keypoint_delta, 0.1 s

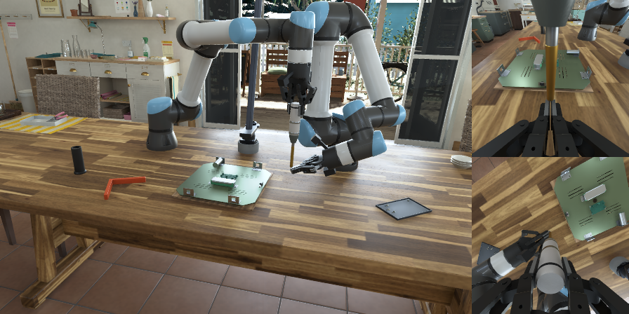R 203 270 1142, 0 100 0, -72 0 69, 35. L 224 488 1133, -86 44 24, 27 0 96, 1. Camera 1338, 0 37 93, 100 -1 0

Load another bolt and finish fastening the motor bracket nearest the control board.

R499499500489500504515500496 L498493500504511494506511503
